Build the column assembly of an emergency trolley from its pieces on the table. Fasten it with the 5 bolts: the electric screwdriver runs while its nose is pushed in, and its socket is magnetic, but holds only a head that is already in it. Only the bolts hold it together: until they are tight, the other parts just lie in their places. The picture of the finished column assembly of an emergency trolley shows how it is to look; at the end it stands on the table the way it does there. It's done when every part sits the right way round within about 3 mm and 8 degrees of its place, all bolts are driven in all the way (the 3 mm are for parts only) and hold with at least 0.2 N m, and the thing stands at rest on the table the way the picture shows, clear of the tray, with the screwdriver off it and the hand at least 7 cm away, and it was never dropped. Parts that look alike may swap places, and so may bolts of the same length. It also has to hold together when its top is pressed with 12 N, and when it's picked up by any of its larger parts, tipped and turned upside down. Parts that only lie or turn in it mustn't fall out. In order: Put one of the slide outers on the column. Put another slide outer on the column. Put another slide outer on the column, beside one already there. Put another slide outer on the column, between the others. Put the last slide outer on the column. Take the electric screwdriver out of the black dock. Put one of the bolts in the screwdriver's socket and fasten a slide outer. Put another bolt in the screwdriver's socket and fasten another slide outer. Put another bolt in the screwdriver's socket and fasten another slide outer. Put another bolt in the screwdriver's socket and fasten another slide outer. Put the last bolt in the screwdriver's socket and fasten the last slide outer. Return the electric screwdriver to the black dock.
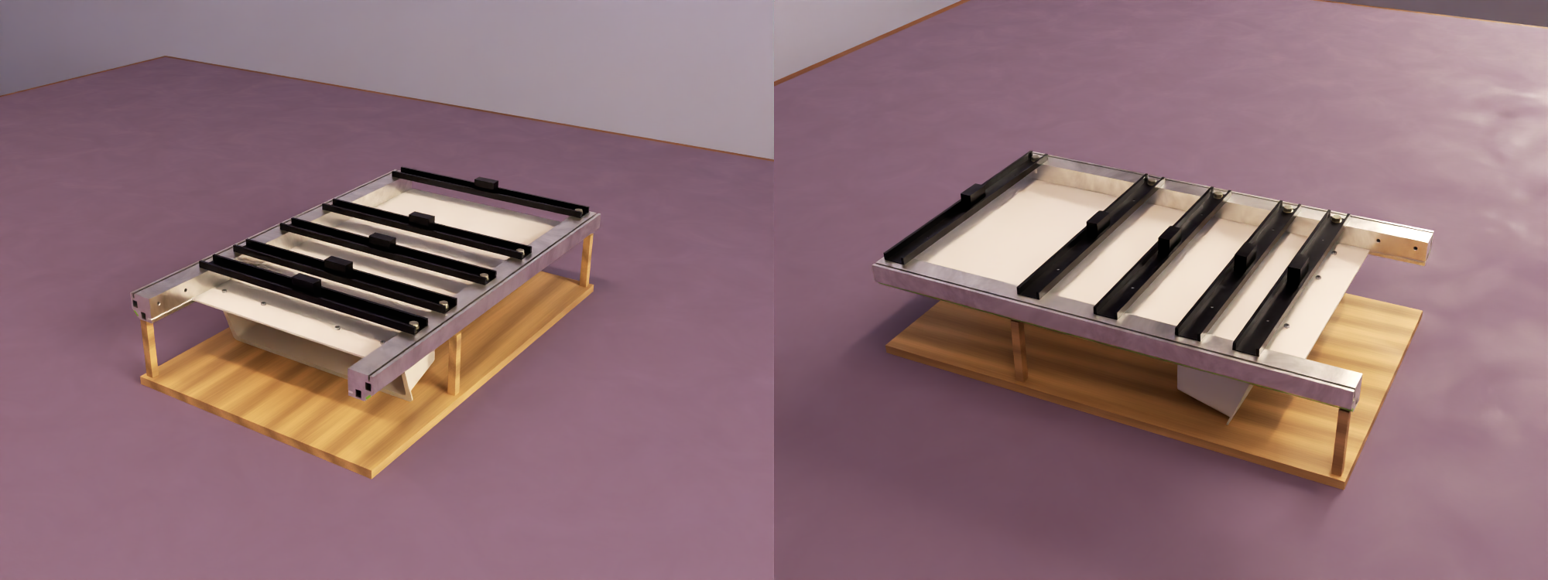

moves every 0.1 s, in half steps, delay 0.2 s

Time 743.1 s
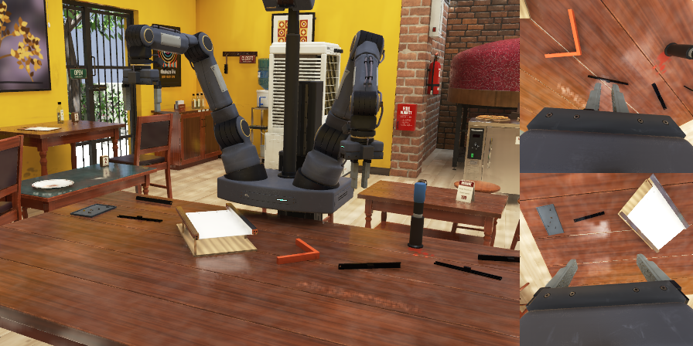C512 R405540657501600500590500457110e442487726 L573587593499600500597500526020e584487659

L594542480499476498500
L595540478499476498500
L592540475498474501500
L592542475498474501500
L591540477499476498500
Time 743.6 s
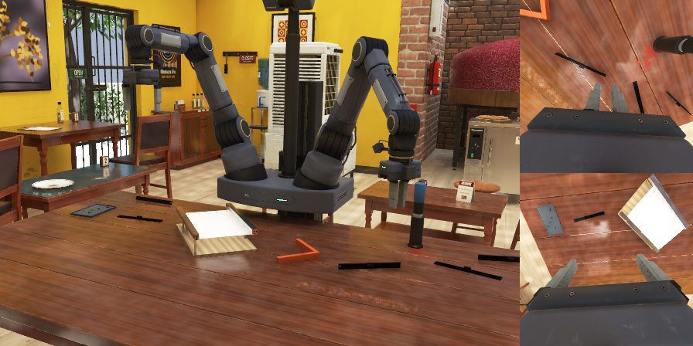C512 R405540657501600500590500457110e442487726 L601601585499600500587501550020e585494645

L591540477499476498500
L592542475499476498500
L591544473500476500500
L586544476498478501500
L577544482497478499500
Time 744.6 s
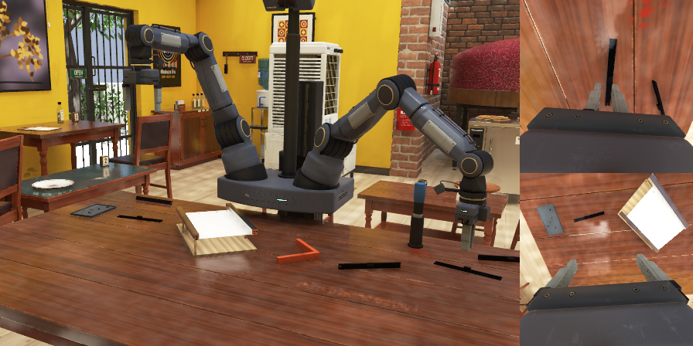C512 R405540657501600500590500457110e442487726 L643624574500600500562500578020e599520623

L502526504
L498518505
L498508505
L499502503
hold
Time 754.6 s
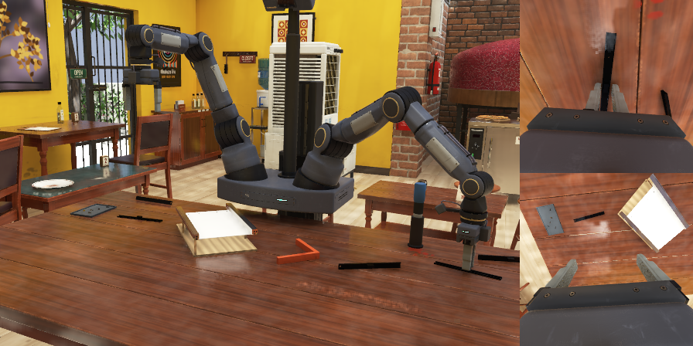C512 R405540657500600500590500457110e442487726 L644638575500600500561500579020e603529619

L499498503500500500481
hold
hold
hold
hold
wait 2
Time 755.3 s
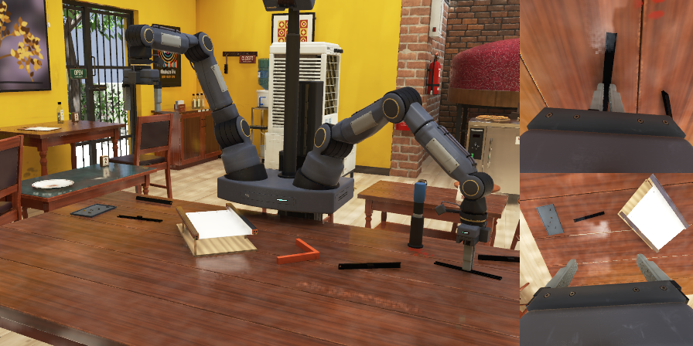C512 R405540657500600500590500457110e442487726 L644638575500600500561500579008e603529619

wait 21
R498502505500502500460 L498494501
R499506512500504500460 L498488501
R497516521500508500460 L499478503
R494526534500516500500 L499464503
R489538547500522500500 L491456504500504500500
R484548560500530500460 L478450506500508500500
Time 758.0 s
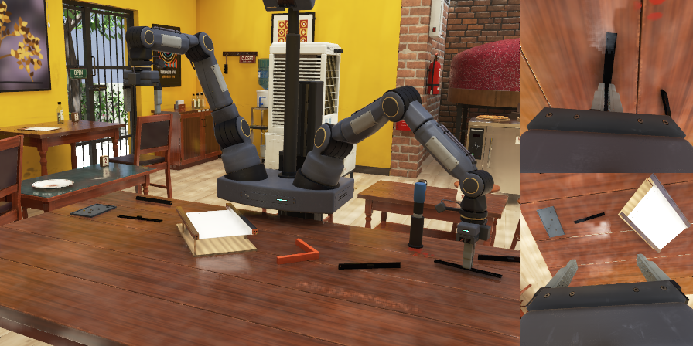C512 R404543660500600501588500452104e443487730 L644635575500600500561500579007e602526620

R482556570500534500460 L460452510500514500500
R482560575500534500460 L442462512500522500500
R483562576500534500460 L424474516500528500500
R482560575500534500472 L409484518500532500500
R480560576498536501500 L403488519500534500500
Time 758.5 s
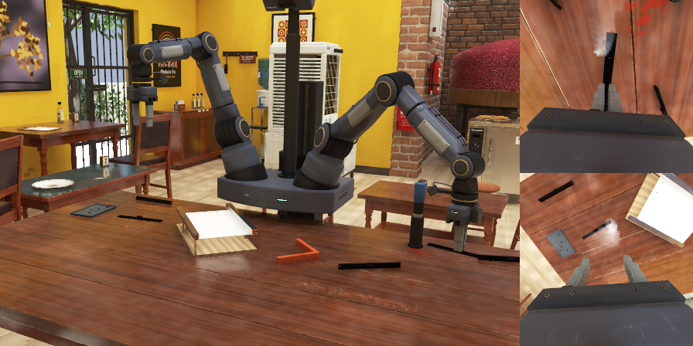C512 R401556676500600501572500431054e446486738 L636624577500600500569500572007e597516624

R480566576500536500500 L403488519501536502500
R480570576500536500500 L405488518501536502500
R481570573500536500500 L406488517500536500500
R483566572500534500500 L405488518500536500500
R484564569500534500500 L405490518501536502500
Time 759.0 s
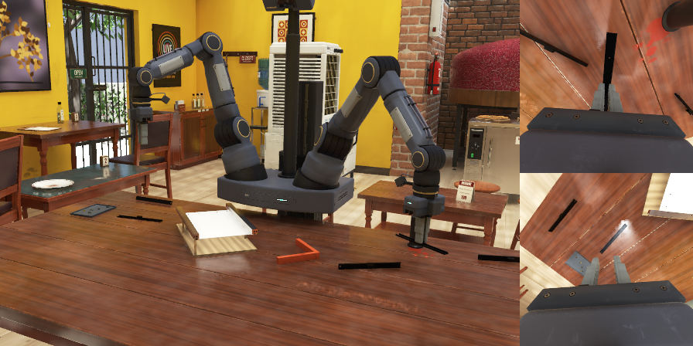C512 R395574696501600500545500411026e450486744 L610621581499600500589500546007e588505630

R483568572501536502500 L401492520501536502500
R484566574501536502500 L401488520500536500500
R485568577500536500500 L398486519500536500500
R485570577500536500500 L398490519500536500500
R484568574500534500500 L400494518501536502500
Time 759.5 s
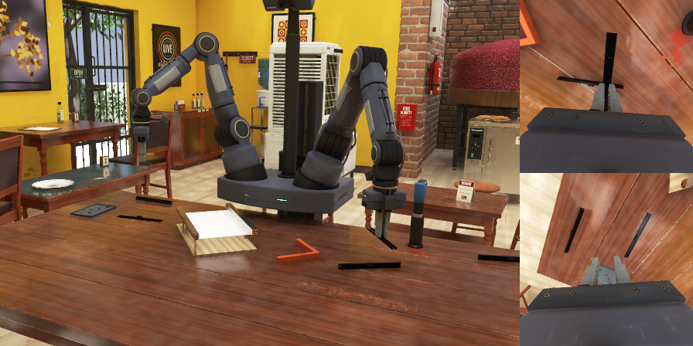C512 R391593715501600500513500401026e447486740 L583618586500600500599500513007e580499635

R484566574501534502500 L399490516501536502500
R483562572501534502500 L402488517500536500500
R485560571500534500500 L405488518498536501500
R488558563500530500500 L405488518499536503500
R491552553501524502500 L406488520501536502500
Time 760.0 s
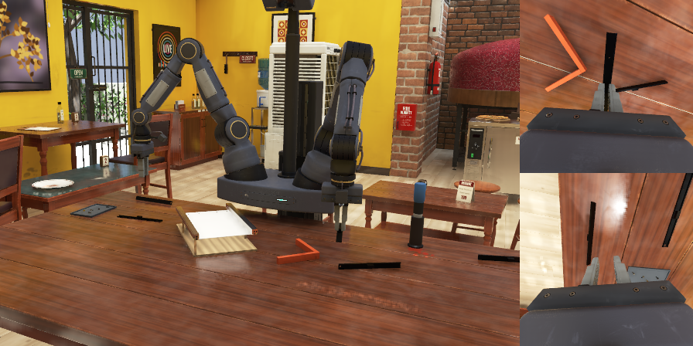C512 R386612735501600500479500402026e433491732 L555616590500600501598500478007e570496637

R495550537501518502500 L404488521500536500500
R497550521500510500500 L406490520500536500500
R498546510500506500500 L403490519500536500500
R502536504 L403490514501536502500
R504524500 L404490512499536503500
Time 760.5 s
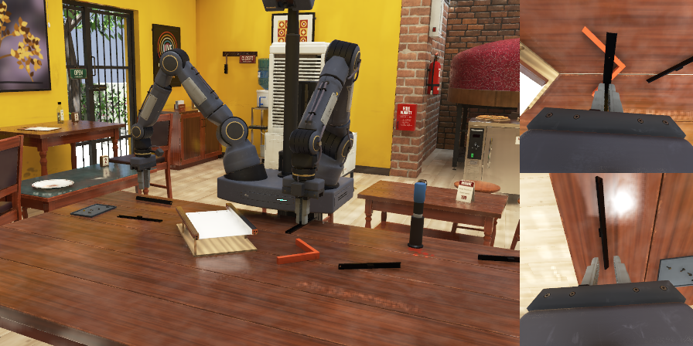C512 R383628748501600500459500409026e419501731 L528613596500600500584500446007e560496637

R504514500 L409490514498536501500
R502506499 L405488518500536500500
L404488521501536502500
L406492520501536502500
L414498518498532501500
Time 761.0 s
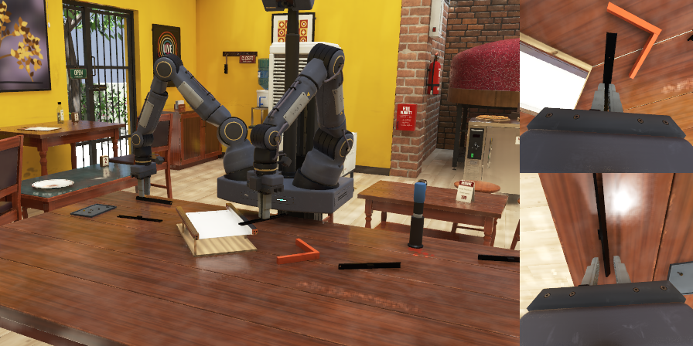C512 R383634748501600500458500409026e414505732 L501610600500600501561500421007e548499635

L425504515498528501500
L443512511501522502500
L464518508501514502500
L481526507498508501500
L491528504
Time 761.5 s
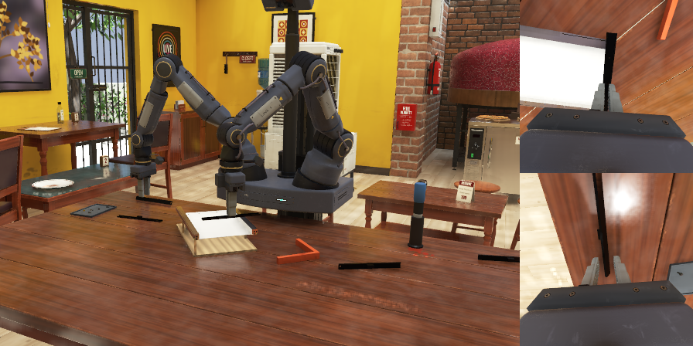C512 R383634748501600500458500409026e414505731 L479611604500600501536501407007e535506633

L500524500
L504518498
L504512500
hold
L503500501
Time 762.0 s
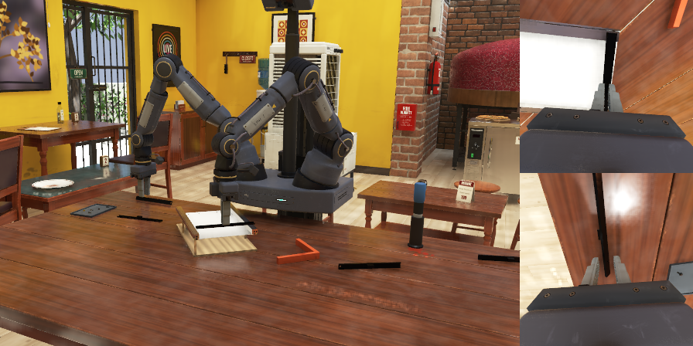C512 R383634748501600500458500409026e414505731 L476618604500600500532500405007e530509632

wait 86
R503500501 L502500499
R503504501 L502504499
R504508503 L502506499500502500500
R505512502 L500506500
R505514502498500501500 L500506500
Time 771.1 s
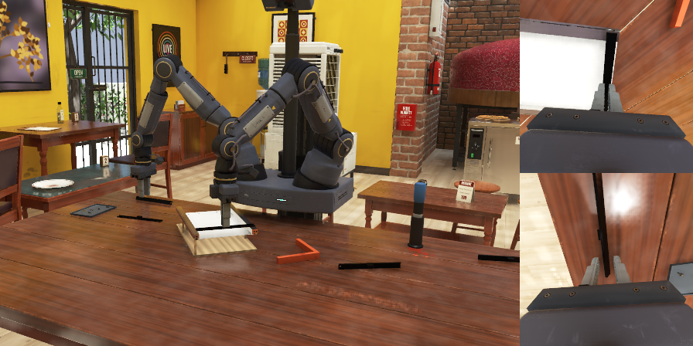C512 R383635748501600500458500409026e414506732 L476619604500600500533500405007e530510631

R504514503 L500504500
R502512504 L502502499
R502506499
R502502499
hold
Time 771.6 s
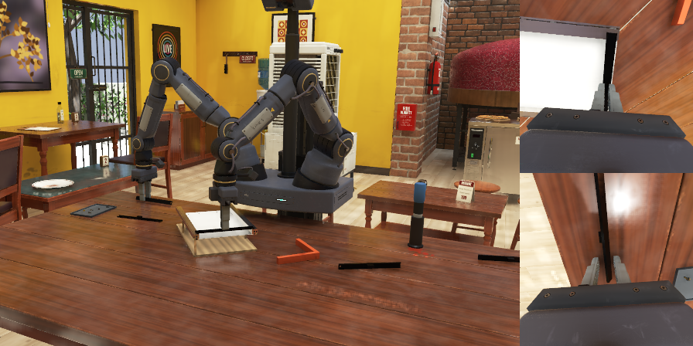C512 R384639748501600499458500409026e412508733 L475621604500600500532500405007e529511631

hold
R503498501501498502474
hold
hold
hold
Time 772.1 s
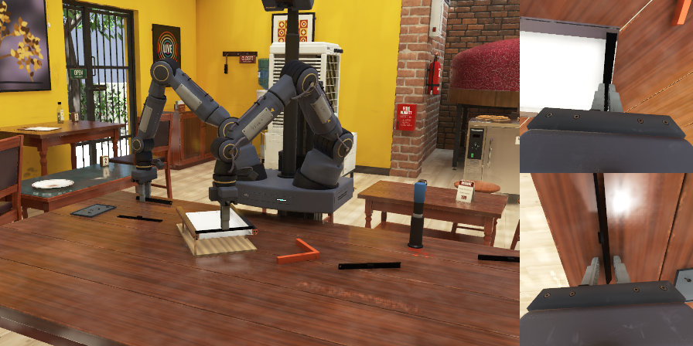C512 R384639748500600500458500409026e411509733 L475621604500600500532500405007e529511631

hold
hold
hold
hold
hold
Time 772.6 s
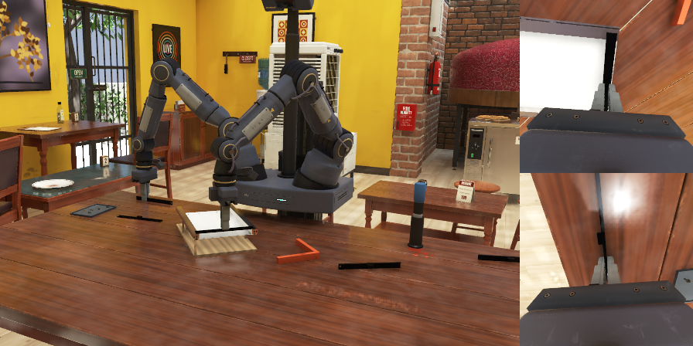C512 R384639748500600500459500409004e411509733 L475621604500600500532500405007e529511631

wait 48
L503498501501500502515
L503500501501500502507
hold
hold
hold
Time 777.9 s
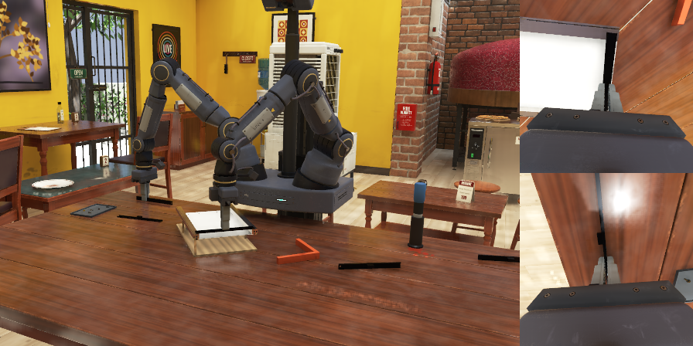C512 R384639748500600500459500409004e411509733 L475621604500600501532501405007e529511630

hold
hold
R502494499 L501496502
R502488499 L503494501
R502476499 L503488501
R500464500 L503482501
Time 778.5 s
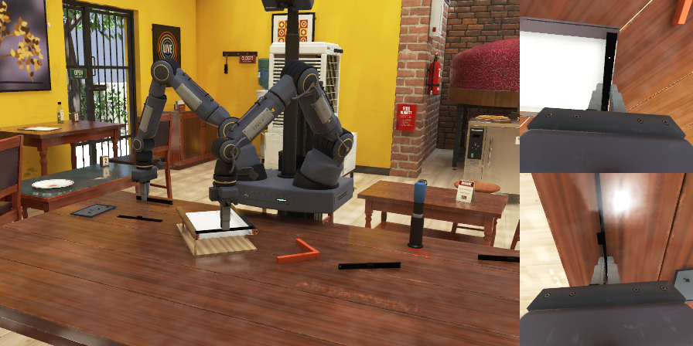C512 R384639748500600500459500409004e412508733 L475621604499600501532501405014e529511630

R505454496499504498500 L501472502
R515450484499506494500 L500462504499498503500
R527450468499510489500 L501454511501494506500
R538458454500514485500 L500452518502490508505
R549466440501518479500 L496454524501486513500
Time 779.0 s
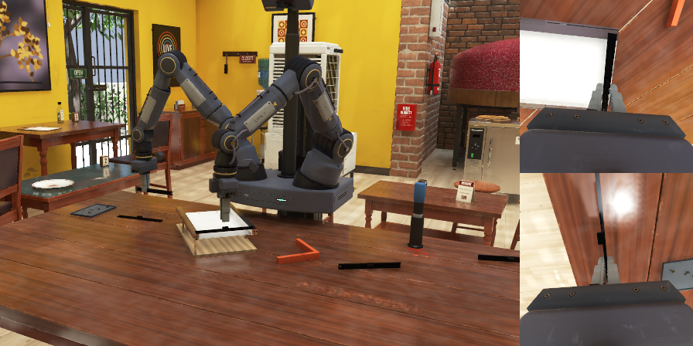C512 R386627744504600499454501411003e420500729 L475612605497600501534502406014e533507633

R558472426500522476500 L491460533502482519500
R564476419500524476500 L488466536504478522500
R565478417501524473500 L485470540502474523500
R565476417501524473500 L486472542502474523500
R564476419499524474500 L486472542503476525500
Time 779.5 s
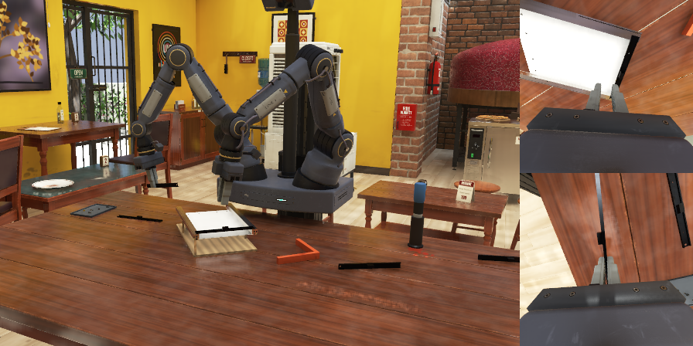C512 R400620726523597498440512421004e426495724 L472603612482598501548509413019e540500638

R563474418499524474500 L486470542503476525500
R560472417499526474500 L486470542503474525500
R559474418500524476500 L485470540503474525500
R560476417499524474500 L486468542503474525500
R563476418499526474500 L488466541503476525500
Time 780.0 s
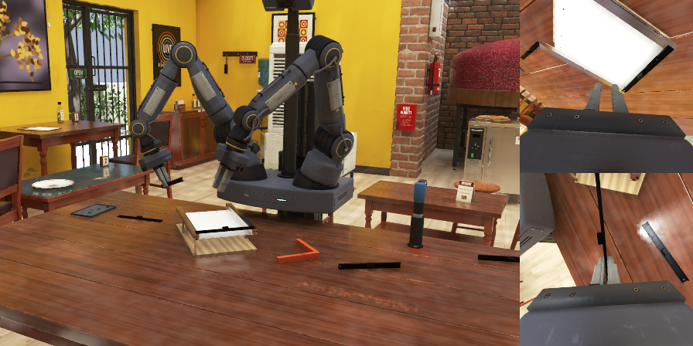C512 R417613704544589490429529436004e430494719 L468595623460592495564524427019e548492646

R560476421499524474500 L490466540504476522500
R561474418499524474500 L488468541502476523500
R561476418499526474500 L488470541502474523500
R560476417500526476500 L488472541504476522500
R557474414500524476500 L486476535503480521500
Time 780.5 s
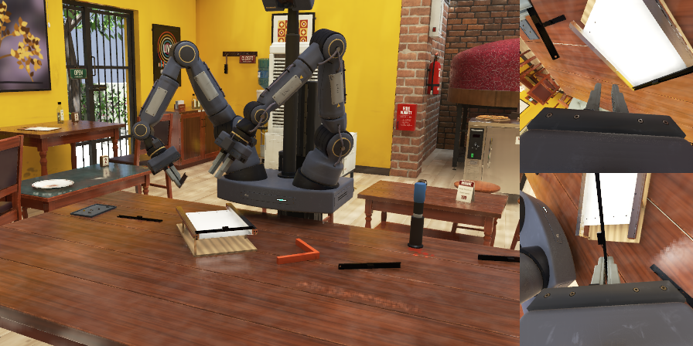C512 R433606681561576479425547454003e431494713 L464587634443581486572541444019e553486658

R555474415499524474500 L483488525501484517500
R552476418498524477500 L482500517500488513500
R548478427497522479500 L480510509500492509500
R539480438499518483500 L480516500
R529486453499514487500 L485514496500498500500
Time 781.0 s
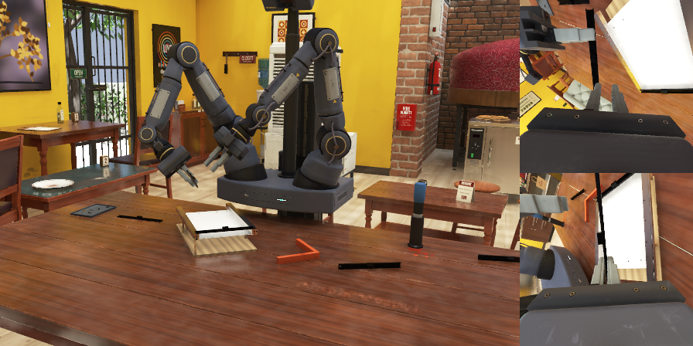C512 R449600658571561464430565470003e432495707 L459583642433571477572554457019e549483672

R518490472498508492500 L492508497
R510492489500504496500 L498502501
hold
L503500501
hold
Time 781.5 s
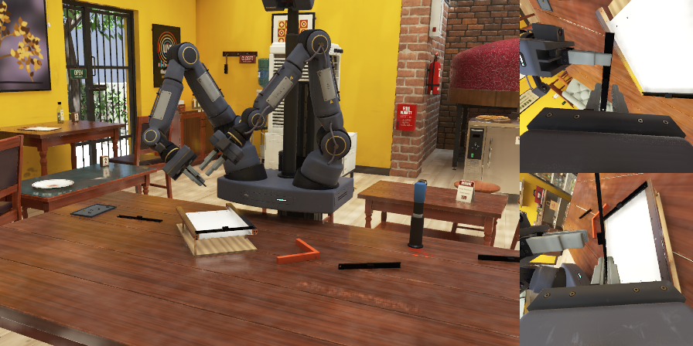C512 R454597649573554458434571477003e432496704 L456586641433571476573554458019e543485672

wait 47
L498502501
L496506502499498498500
L492510502499496494500
L487510501499496494500
L487512500498498496500
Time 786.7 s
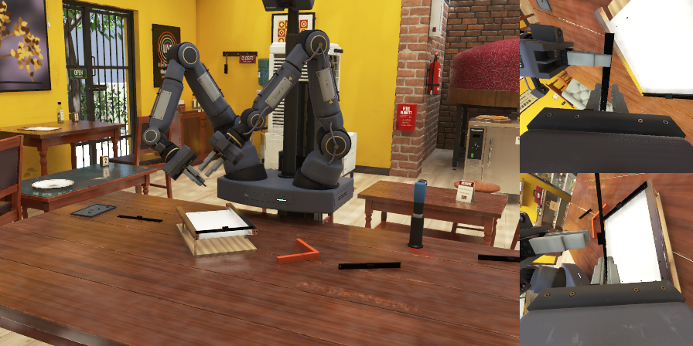C512 R454597649573554458434571477003e432496704 L455587641434571475573554458019e541485672

L490512498
L494508496
L496504497
hold
hold
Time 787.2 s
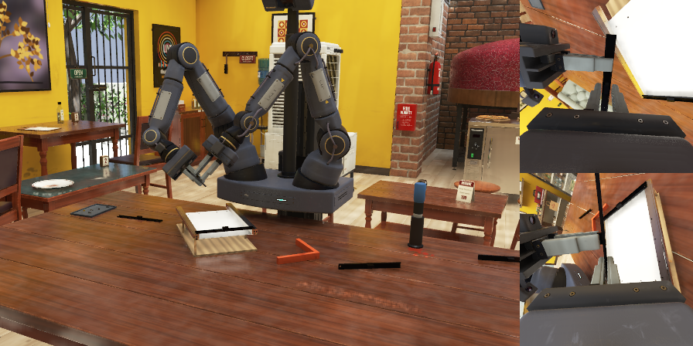C512 R454597649573554458434571477003e432496704 L452590640437573474576551459019e535487675

L503498501500500500481
hold
hold
hold
hold
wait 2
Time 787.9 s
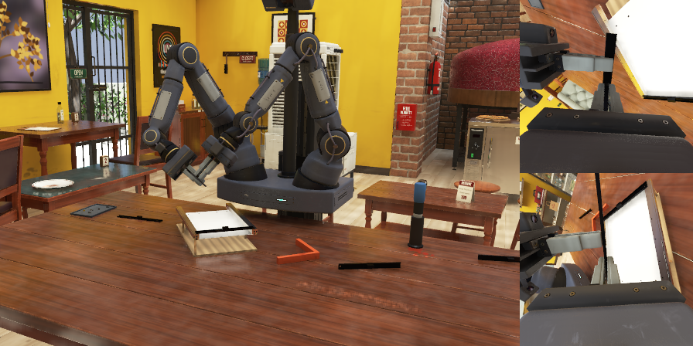C512 R454597649573554458434571477003e432496704 L451591640437573474576551459008e534487675

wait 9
R502500499498500501514
hold
hold
R503498501 L501496502
hold
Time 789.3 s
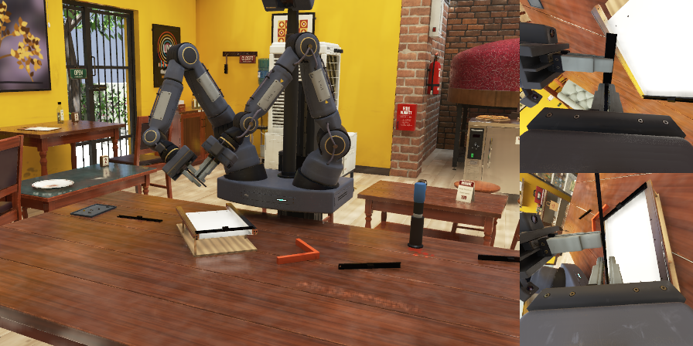C512 R454597649573554458434571476016e432496704 L451591640437573474576551459007e534487675

R500496504
R494494507
R489488510
R482484513
R474480516501500502500
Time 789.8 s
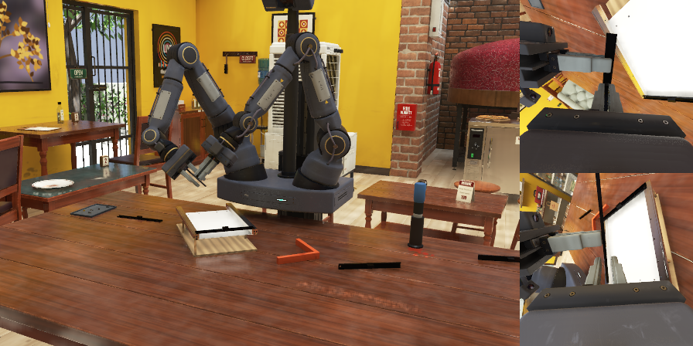C512 R452596650573554458433571476017e432496705 L451591640437573474576551459007e534487675

R467478520500496504500 L504500503499502498500
R465484525499492507500 L504504505500506496500
R463496526499488512504 L505506506500508491500
R463508526500482518500 L506510513499514487500
R465518525499476521500 L505514520499520483500
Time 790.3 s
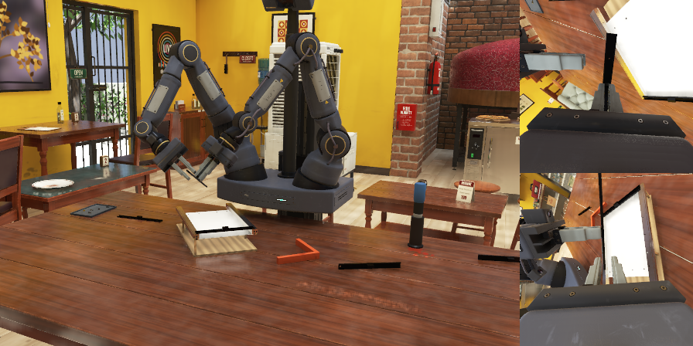C512 R443592656572558461431567472017e433494710 L451592641439576476576548456007e534487673

R465524525498474523500 L505518524500524480500
R462526527498474525500 L505520524499526478500
R462524527498474525497 L507518523498526477500
R462524527498474525500 L508516523498526477500
R461524525498476525500 L508516523499526478500
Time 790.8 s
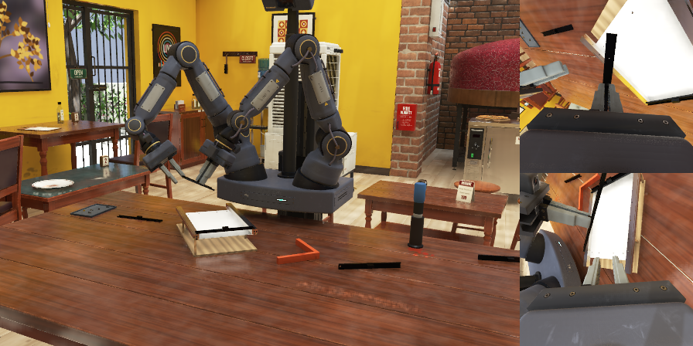C512 R433598662566571475427552456021e432495708 L452596646449585486573534441007e534488669

R461526525498474525500 L510518522499526478500
R464526523498474523500 L509518520498526477500
R463524524498474525500 L507518519498526477500
R461522525498476525500 L506516522498526477500
R460522528498474525500 L507514521499526478500
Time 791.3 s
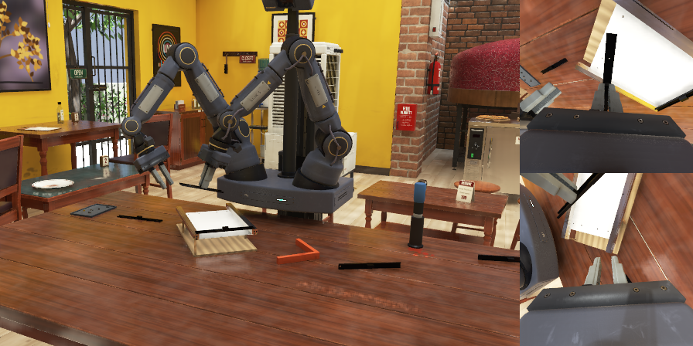C512 R422606669553584488430534437018e431496707 L454602652467594496561518423007e530491664

R460524528498474525500 L509516520499526478500
R461522525498474525500 L509518520498526477500
R459522526498474525500 L506516517497524479500
R456522525497474526500 L506518517498522481500
R457524527497474526500 L507522515500518485500
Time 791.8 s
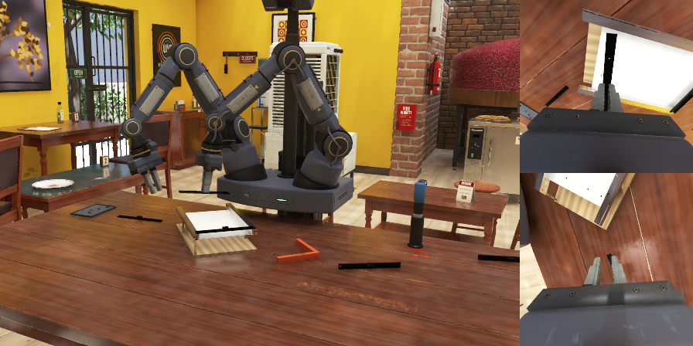C512 R410612675534594497442518421018e431496706 L455607657488599500543505410007e522496662

R459524526498474525500 L506526513499514487500
R462522522498476523500 L503530507499508494500
R464522521498478523500 L503534505
R469524519499480521500 L504530503500500500500
R475528514499484516500 L503524501
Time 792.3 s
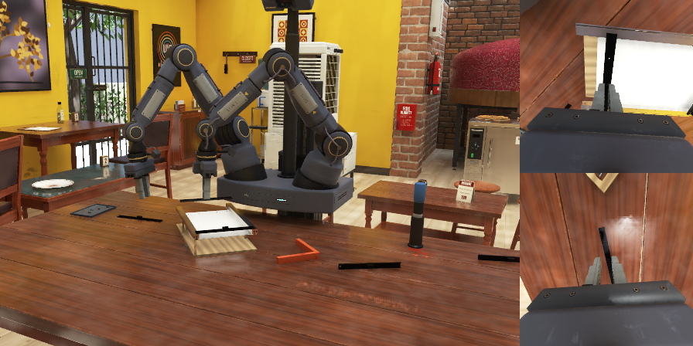C512 R398619682512599500460504408018e430497706 L456614660499600500531500405007e515501663

R485534509501490511500 L503516501
R494538505501494506500 L504508500
R498536501 L504502500
R501530502
R503520501
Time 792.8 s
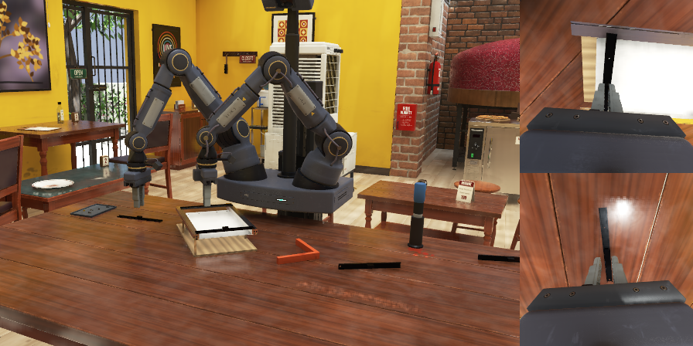C512 R393629685501600500471500404018e426500703 L456619660499600500531500405007e511504662

R503510501
hold
hold
hold
hold
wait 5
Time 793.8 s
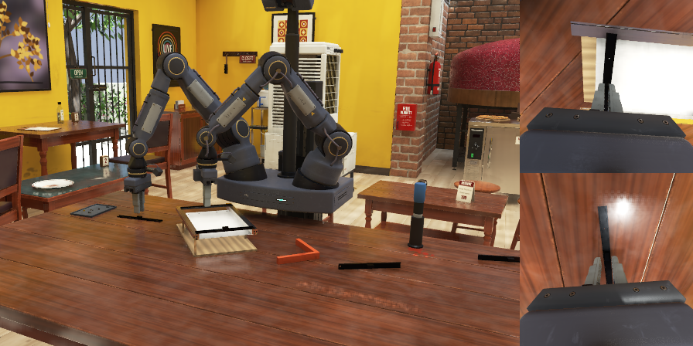C512 R393633685501600500471500404018e423504701 L456619660499600500531500405007e511504662

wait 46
R503500501 L503500501
R503502501 L504502500
R504506500 L504504500
R504510498 L504508500
R502514499 L504508500
R503514501 L504504500
R503512501
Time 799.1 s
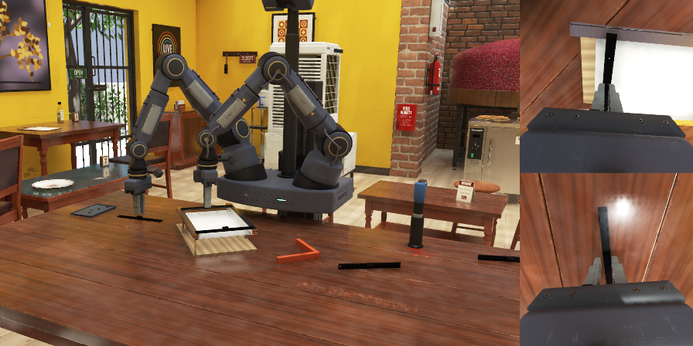C512 R393635685501600500471500404018e422506699 L457621660499600500531500405007e511504662

R503508501
hold
hold
R503498501498500501481
L503500501501498502500
